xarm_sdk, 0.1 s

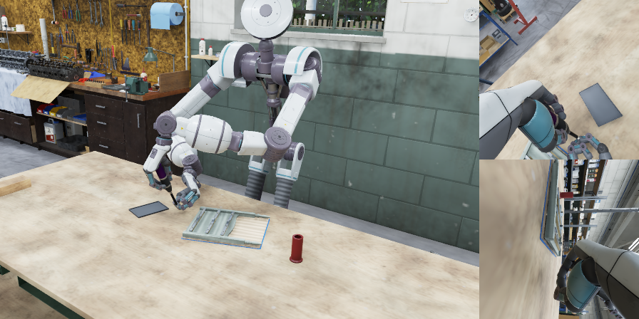R 677 -53 798, 83 -14 -53, 27 95 18, 0, tips 24 52 133, 28 67 135, 9 55 86. L 735 -69 936, -42 10 -90, -88 19 43, 22, tips 20 -32 152, 34 -71 154, 6 -76 153. Base. Camera 1921 1086 1608, -79 -52 -33, -56 83 3
right.set_servo_cartesian([677.0, -53.1, 797.6, 161.3, 55.7, 148.5])
right.set_gripper_position(0)
right.move_thumb(24.3, 51.7, 132.8)
right.move_index(27.6, 67.0, 134.8)
right.move_middle(9.0, 54.6, 86.4)
left.set_servo_cartesian([735.4, -68.6, 936.1, 154.2, 0.2, -102.4])
left.set_gripper_position(155)
left.move_thumb(20.4, -31.7, 152.5)
left.move_index(34.2, -71.4, 153.9)
left.move_middle(6.0, -76.1, 153.4)
base.move(0.0, 0.0, 0.0)

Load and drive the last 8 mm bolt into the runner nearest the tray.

right.set_servo_cartesian([676.9, -53.0, 797.9, 161.3, 55.7, 148.5])
right.set_gripper_position(2)
right.move_thumb(24.4, 53.1, 132.5)
right.move_index(27.6, 64.0, 132.8)
right.move_middle(9.0, 54.6, 86.0)
left.set_servo_cartesian([731.0, -68.2, 930.1, 154.2, 0.2, -102.4])
left.set_gripper_position(47)
left.move_thumb(21.2, -65.7, 140.5)
left.move_index(32.0, -59.7, 149.6)
left.move_middle(7.1, -54.0, 142.3)
base.move(0.0, 0.1, 0.0)
